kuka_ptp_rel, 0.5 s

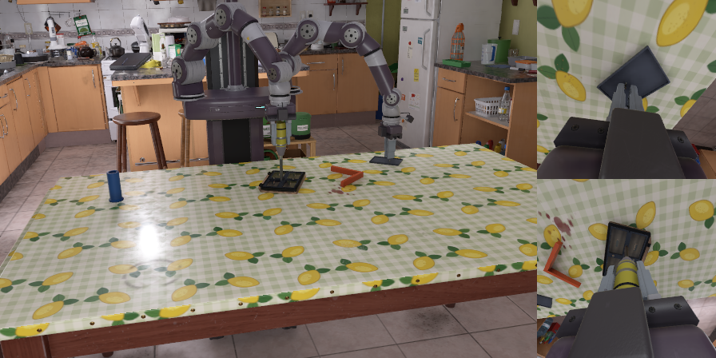R joints -36 38 17 81 0 44 37, 433 86 166, 0 0 -100, 0 -100 0, 36. L joints 61 37 46 70 0 27 -147, 259 552 31, 0 0 -100, -100 -6 0, 10. Torso joints 709. Base. Camera 2035 -252 602, -93 17 -33, 19 98 -3

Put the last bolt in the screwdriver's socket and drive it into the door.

R: GRIP(27.0)
L: PTP_REL {A1 -0.51, A2 -1.60, A3 1.23, A4 2.00, A5 1.02, A6 -1.56, A7 -7.81}
L: GRIP(9.9)
